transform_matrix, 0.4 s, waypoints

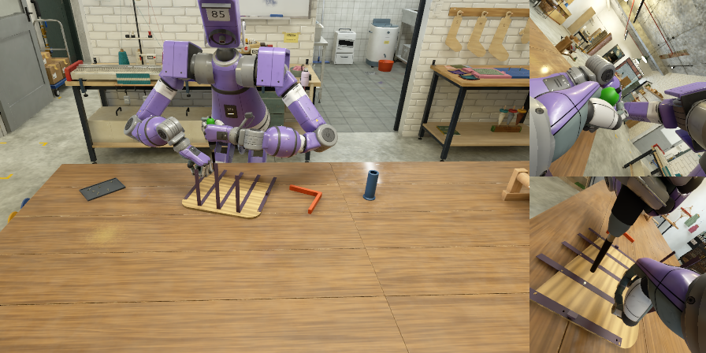R 342 -39 833, 0 0 -100, 7 100 0, 0, tips 18 40 106, 20 50 107, 7 44 64, -10 42 57. L 218 -51 1011, -75 -66 -1, -66 75 -3, 0, tips 35 -64 103, 20 -38 67, 5 -37 67, -10 -34 61. Base. Camera 1486 408 1547, -85 -15 -50, -18 98 2
right matrix: -0.997 0.072 0.003 0.342 0.072 0.997 -0.004 -0.039 -0.003 -0.003 -1.000 0.833; gripper: 0.000; thumb: 0.018 0.040 0.106; index: 0.020 0.050 0.107; middle: 0.007 0.044 0.064; ring: -0.010 0.042 0.057
left matrix: -0.025 -0.656 -0.755 0.218 0.020 0.754 -0.656 -0.051 0.999 -0.031 -0.006 1.011; gripper: 0.000; thumb: 0.035 -0.064 0.103; index: 0.020 -0.038 0.067; middle: 0.005 -0.037 0.067; ring: -0.010 -0.034 0.061
base: 0.000 0.000 0.000

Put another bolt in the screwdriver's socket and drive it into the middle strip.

right matrix: -0.993 0.122 0.003 0.344 0.122 0.992 0.012 -0.054 -0.002 0.012 -1.000 0.832; thumb: 0.018 0.039 0.105; index: 0.019 0.053 0.106; middle: 0.007 0.044 0.068; ring: -0.010 0.041 0.060
left matrix: -0.029 -0.656 -0.755 0.218 0.017 0.754 -0.656 -0.051 0.999 -0.032 -0.011 1.011; thumb: 0.034 -0.066 0.102; index: 0.022 -0.047 0.057; middle: 0.005 -0.044 0.060; ring: -0.010 -0.044 0.054
